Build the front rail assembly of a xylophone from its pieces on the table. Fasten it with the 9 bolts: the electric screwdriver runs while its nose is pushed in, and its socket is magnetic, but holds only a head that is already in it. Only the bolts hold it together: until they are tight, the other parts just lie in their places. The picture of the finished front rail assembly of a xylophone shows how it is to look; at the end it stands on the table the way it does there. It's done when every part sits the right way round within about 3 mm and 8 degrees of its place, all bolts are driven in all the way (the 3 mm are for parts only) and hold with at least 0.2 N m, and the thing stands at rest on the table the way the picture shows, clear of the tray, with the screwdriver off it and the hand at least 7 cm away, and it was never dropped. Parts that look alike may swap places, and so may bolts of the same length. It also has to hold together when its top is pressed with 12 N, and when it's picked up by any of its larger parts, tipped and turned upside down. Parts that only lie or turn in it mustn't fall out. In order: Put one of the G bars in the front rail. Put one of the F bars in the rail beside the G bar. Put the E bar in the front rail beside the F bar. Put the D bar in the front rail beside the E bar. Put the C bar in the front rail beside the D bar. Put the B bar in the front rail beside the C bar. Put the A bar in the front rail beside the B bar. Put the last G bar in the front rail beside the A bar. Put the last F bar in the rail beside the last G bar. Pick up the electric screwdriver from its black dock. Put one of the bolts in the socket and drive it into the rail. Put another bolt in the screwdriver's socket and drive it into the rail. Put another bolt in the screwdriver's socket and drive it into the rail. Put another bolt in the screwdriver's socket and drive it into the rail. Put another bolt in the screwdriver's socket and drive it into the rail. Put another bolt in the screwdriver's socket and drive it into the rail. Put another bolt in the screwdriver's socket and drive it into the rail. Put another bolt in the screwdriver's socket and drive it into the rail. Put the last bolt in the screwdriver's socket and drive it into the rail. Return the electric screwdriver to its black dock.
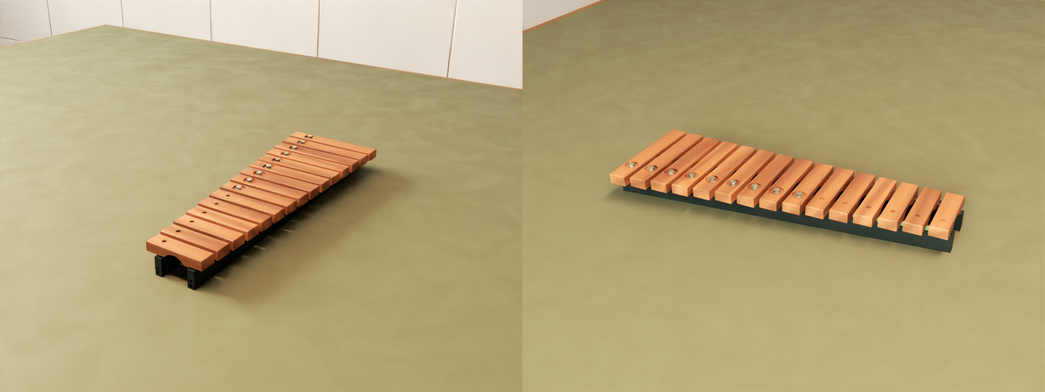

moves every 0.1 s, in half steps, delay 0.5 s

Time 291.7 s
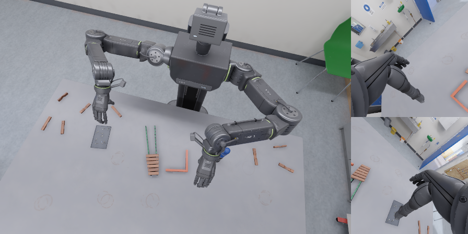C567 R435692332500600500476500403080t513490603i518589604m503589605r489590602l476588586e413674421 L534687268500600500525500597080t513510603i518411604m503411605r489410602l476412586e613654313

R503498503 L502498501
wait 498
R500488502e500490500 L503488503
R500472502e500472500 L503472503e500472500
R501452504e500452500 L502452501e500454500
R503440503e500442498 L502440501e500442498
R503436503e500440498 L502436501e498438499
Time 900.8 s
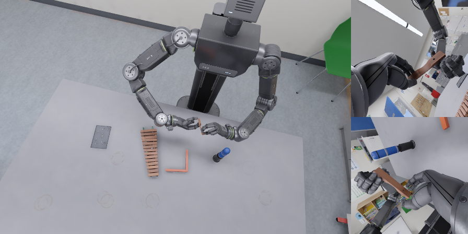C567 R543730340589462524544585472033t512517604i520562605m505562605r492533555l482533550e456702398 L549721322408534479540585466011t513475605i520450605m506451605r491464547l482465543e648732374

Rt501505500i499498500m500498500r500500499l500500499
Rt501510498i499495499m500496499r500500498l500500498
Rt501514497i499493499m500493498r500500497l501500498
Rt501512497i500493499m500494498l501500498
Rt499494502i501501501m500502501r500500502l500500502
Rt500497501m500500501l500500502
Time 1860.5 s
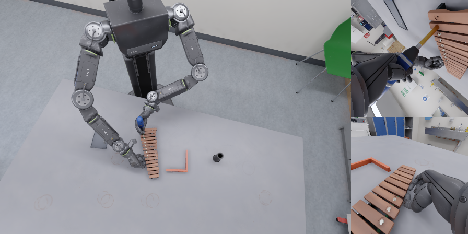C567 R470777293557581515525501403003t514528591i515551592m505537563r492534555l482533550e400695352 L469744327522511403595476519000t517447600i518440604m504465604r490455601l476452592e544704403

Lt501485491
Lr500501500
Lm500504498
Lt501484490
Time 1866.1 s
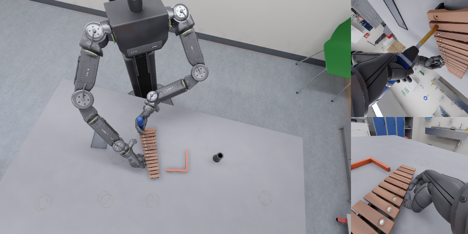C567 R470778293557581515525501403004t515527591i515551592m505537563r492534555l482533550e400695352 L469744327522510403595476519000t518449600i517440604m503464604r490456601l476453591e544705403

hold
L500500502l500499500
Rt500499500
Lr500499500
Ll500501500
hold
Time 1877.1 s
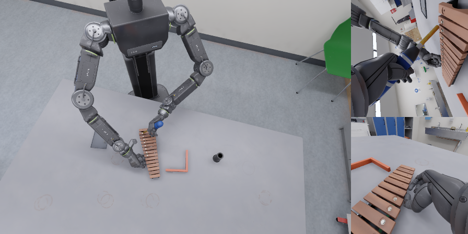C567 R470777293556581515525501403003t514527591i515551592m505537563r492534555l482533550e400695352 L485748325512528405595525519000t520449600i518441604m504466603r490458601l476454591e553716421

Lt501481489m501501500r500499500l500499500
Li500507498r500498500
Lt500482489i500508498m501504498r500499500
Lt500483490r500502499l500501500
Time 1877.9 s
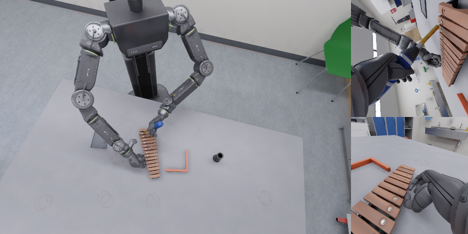C567 R470777293556581515525501403003t514527591i515551592m505537563r492534555l482533550e400695352 L485748325512528405595525519000t520450601i517441604m503462605r490456601l476454591e553716421

Lm501501500
Lt499486492m500502499l501500500
Lm501505497
hold
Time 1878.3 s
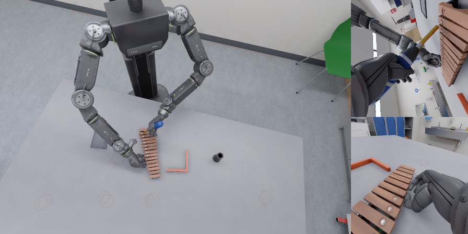C567 R470777293556581515525501403003t514527591i515551592m505537563r492534555l482533550e400695352 L485748325512528405595525519000t520450601i517441603m503464604r490458600l476455591e553716421

Lm500504498l500501500
Lm499505498
hold
Lm501502500
Lm501500500
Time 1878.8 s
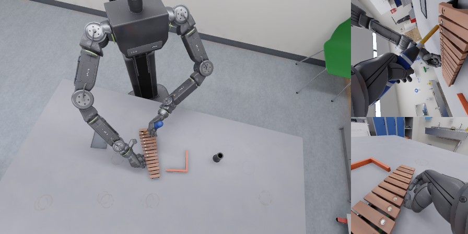C567 R470777293556581515525501403003t514527591i515551592m505537563r492534555l482533550e400695352 L485748325512528405595525519000t520449600i517441603m504463604r490458600l476454591e553716421

Lm501501500
Lm500505497l501500500
hold
Lt499487492
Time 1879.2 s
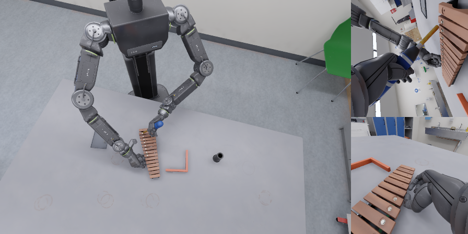C567 R470777293556581515525501403003t514527591i515551592m505537563r492534555l482533550e400695352 L485748325512528405595525519000t520449601i517441603m503464604r490458600l476455591e553716421

Lt499487493m501501500
Li500509498
Ll500501499
Lm501503498
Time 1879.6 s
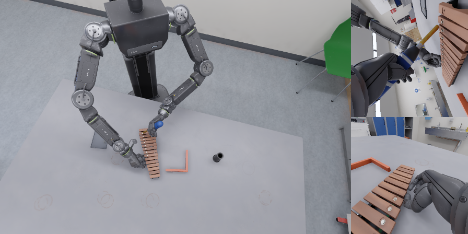C567 R470777293556581515525501403003t514527591i515551592m505537563r492534555l482533550e400695352 L485748325512528405595525519000t520449601i517441603m503463605r490458600l476455591e553716421

Lt500485492m501504498
hold
Li500508498
Lt500484491m500505497
hold
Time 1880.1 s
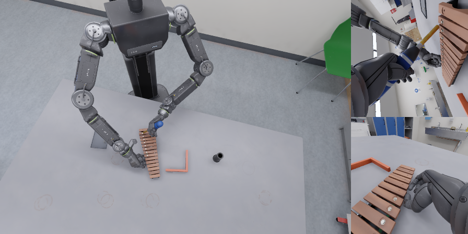C567 R470777293557581515525501403003t514527591i515551592m505537563r492534555l482533550e400695352 L485748325512528405595525519000t519450601i517442603m503463605r490458600l477455591e553716421

hold
Lt499485492m499506497
hold
Lm499505498
Lt500484491m500499501
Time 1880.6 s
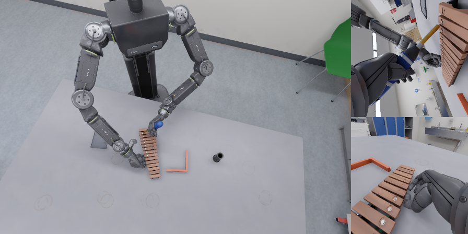C567 R470777293556581515525501403003t514527591i515551592m505537563r492534555l482533550e400695352 L485748325512528405595525519000t520451601i517442603m505463605r490458600l477455590e553716421

Lm500498502
Ll499500500
Lt499486492m501504498
Lm501506497
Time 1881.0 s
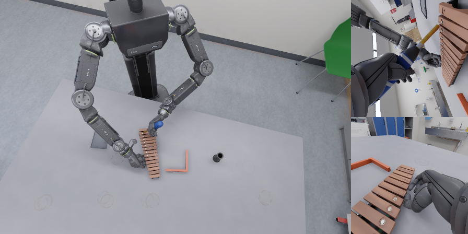C567 R470777293556581515525501403003t514527591i515551592m505537563r492534555l482533550e400695352 L485748325512528405595525519000t520451601i517442603m504465604r490458600l477455590e553716421

Lt499487493
hold
Lm501502499l501500500
hold
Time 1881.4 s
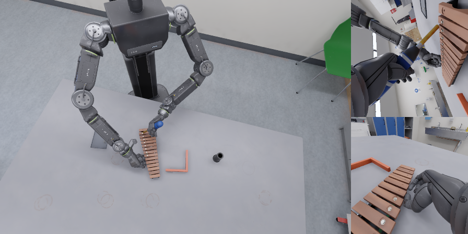C567 R470777293556581515525501403003t514527591i515551592m505537563r492534555l482533550e400695352 L485748325512528405595525519000t520450601i517442603m503461606r490458600l476455590e553716421

hold
Lm500504498l500501500
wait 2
Lt499485492m501502499
hold
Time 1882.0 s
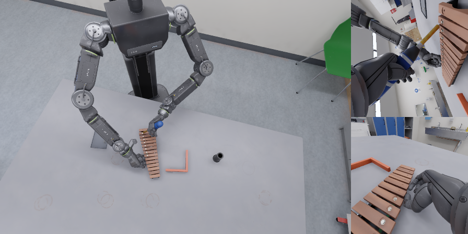C567 R470777293556581515525501403003t514527591i515551592m505537563r492534555l482533550e400695352 L485748325512528405595525519000t520451601i517442603m504463605r490458600l476455590e553716421

Ll500499500
Lm500504498
Lm500505498
Ll501501500
Lm501503499
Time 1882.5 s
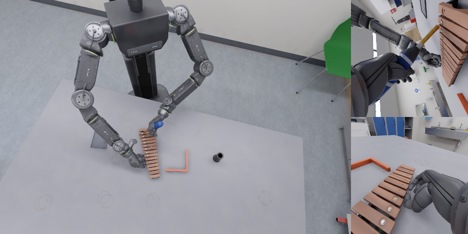C567 R470777293556581515525501403003t514527591i515551592m505537563r492534555l482533550e400695352 L485748325512528405595525519000t520451601i517442603m503463605r490458600l476455590e553716421

hold
Ll500501500
Lm500505498
Lm500505497
Ll500499500
Lm500504498
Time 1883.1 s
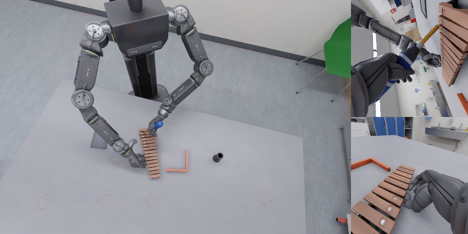C567 R470777293556581515525501403003t514527591i515551592m505537563r492534555l482533550e400695352 L485748325512528405595525519000t520451601i517442603m503463605r490458600l476455591e553716421

Lm500502499
Ll500501500
Lm501501500l500502500
Lm501502499
Lm500503499l500501500
Lm500505498l500499500
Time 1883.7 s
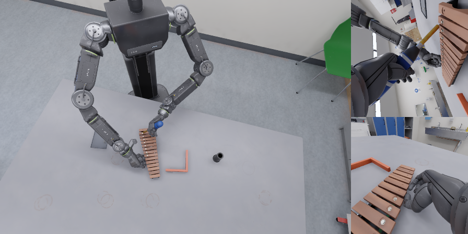C567 R470777293556581515525501403003t514527591i515551592m505537563r492534555l482533550e400695352 L485748325512528405595525519000t520451601i517442603m503464604r490458600l476454591e553716421

hold
Lm501503498
Lm501502499l501501500
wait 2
Lm501504498
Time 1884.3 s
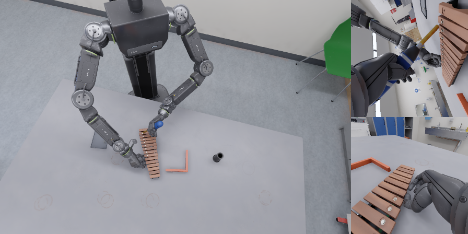C567 R470777293556581515525501403003t514527591i515551592m505537563r492534555l482533550e400695352 L485748325512528405595525519000t520451601i517442603m503463605r490458600l476455591e553716421

hold
hold
hold
Lm500505498
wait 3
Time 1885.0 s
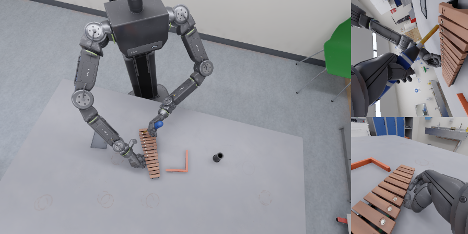C567 R470777293556581515525501403003t514527591i515551592m505537563r492534555l482533550e400695352 L485748325512528405595525519000t520451601i517442603m504463605r490458600l476455591e553716421

hold
hold
hold
hold
hold
hold
hold
hold
hold
hold
hold
hold
hold
Lt500485492
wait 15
Lm500505497
hold
Ll501501499
Lm500503499
Lm500502499
Ll500501500
hold
hold
hold
hold
Lm500503499
hold
hold
Lm500503499
hold
Lt499485492m501502499
hold
Lm501502499l499500500
Lm500504498
Lm500505498
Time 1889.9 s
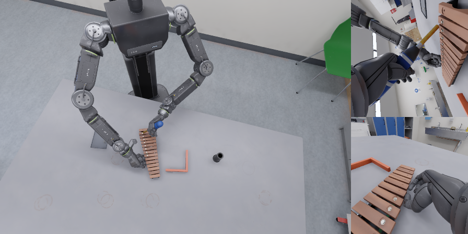C567 R470777293556581515525501403003t514527591i515551592m505537563r492534555l482533550e400695352 L485748325512528405595525519000t520451601i517442603m503463605r490458600l477456590e553716421

Lm501504498
Lm501501500l501500500
hold
Lm500504498
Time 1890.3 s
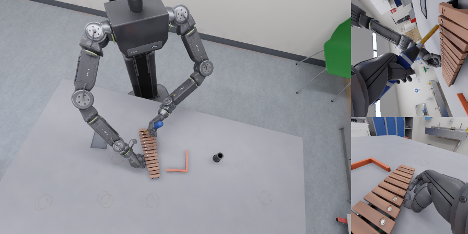C567 R470777293556581515525501403003t514527591i515551592m505537563r492534555l482533550e400695352 L485748325512528405595525519000t520451601i517442603m504462605r490458600l476456591e553716421

Lm500506497
Lm501505497
Lm501502500
Lm501500501
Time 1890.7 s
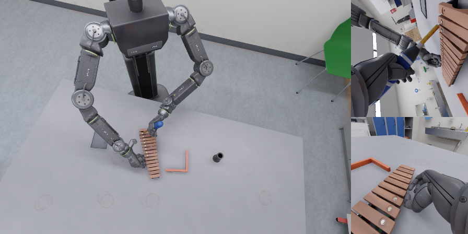C567 R470777293556581515525501403003t514527591i515551592m505537563r492534555l482533550e400695352 L485748325512528405595525519000t520451601i517442603m504462606r490458600l476455591e553716421

Lm500503499
Lm500506496
hold
Lm501503498
Li500509498m501499501
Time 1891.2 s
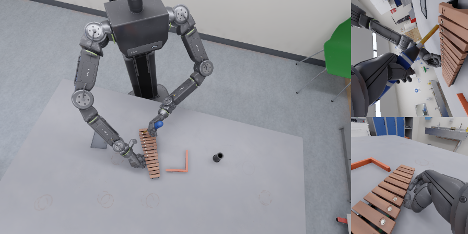C567 R470777293556581515525501403003t514527591i515551592m505537563r492534555l482533550e400695352 L485748325512528405595525519000t520451601i517442603m504463605r490458600l476455591e553716421

hold
Lm501502500
Li500508498m501506497
Lm501507496
Lm500508496
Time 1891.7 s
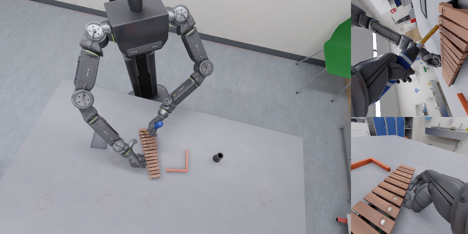C567 R470777293556581515525501403003t514527591i515551592m505537563r492534555l482533550e400695352 L485748325512528405595525519000t520451601i517442603m503464604r490458600l476455591e553716421

Lm499508495
Lm499509495l501501500
Lm500504498
Li500508498m500500501
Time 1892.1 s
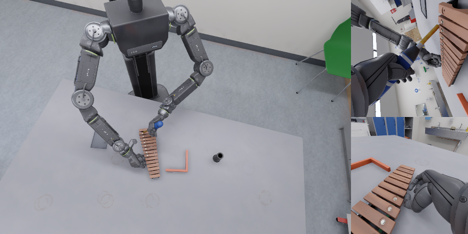C567 R470777293556581515525501403003t514527591i515551592m505537563r492534555l482533550e400695352 L485748325512528405595525519000t520451601i517442603m504461606r490458600l476455591e553716421

Lm500499501
Lm500504498
hold
Lm500506497
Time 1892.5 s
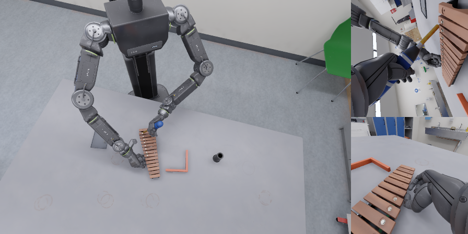C567 R470777293557581515525501403003t514527591i515551592m505537563r492534555l482533550e400695352 L485748325512528405595525519000t520451601i517443603m504465604r490458600l476455591e553716421

Lm499508496
hold
Lm499507496
Lm500502499
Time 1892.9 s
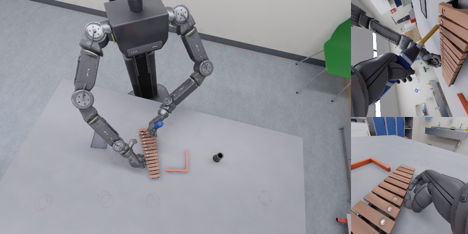C567 R470777293556581515525501403003t514527591i515551592m505537563r492534555l482533550e400695352 L485748325512528405595525519000t520451601i517443603m504462605r490458600l477455591e553716421

Lm500501500
Lm500500501
Lm500503499
Lm500504498
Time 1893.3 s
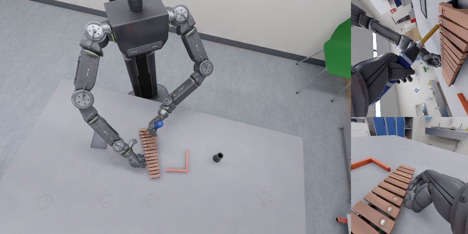C567 R470777293556581515525501403003t514527591i515551592m505537563r492534555l482533550e400695352 L485748325512528405595525519000t520451601i518443603m504464604r490458600l477456591e553716421

Lm500505497l500501500
Lm500504498
Lm500503499
Lm500501500
Ll500500499
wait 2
Lm501503499
Ll500501500
hold
Lm501505497
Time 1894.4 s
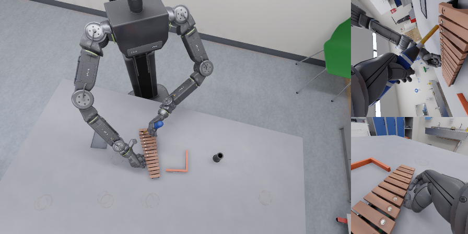C567 R470777293556581515525501403003t514527591i515551592m505537563r492534555l482533550e400695352 L485748325512528405595525519000t520451601i517443603m503463605r490458600l476456591e553716421

hold
Lm500506497l501500500
Lm500506497
Lm500505498
Lm500499501
hold
